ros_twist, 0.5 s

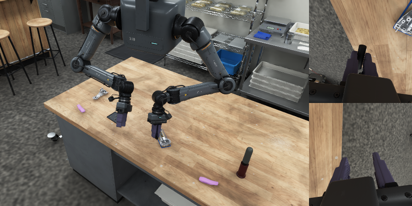R 361 -6 171, 56 12 -82, 81 11 57, 47. L 321 186 139, 38 9 -92, -73 64 -25, 14. Base. Camera 1221 581 1077, -73 -33 -59, -42 91 2

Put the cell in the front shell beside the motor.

right_twist: {linear: {x: 0.000, y: 0.000, z: 0.000}, angular: {x: 0.00, y: 0.00, z: 0.00}}
right_gripper: {position: 0.047}
left_twist: {linear: {x: -0.212, y: -0.033, z: -0.042}, angular: {x: -0.09, y: 0.65, z: -0.22}}
left_gripper: {position: 0.011}
cmd_vel: {linear: {x: 0.000, y: 0.000}, angular: {z: 0.000}}
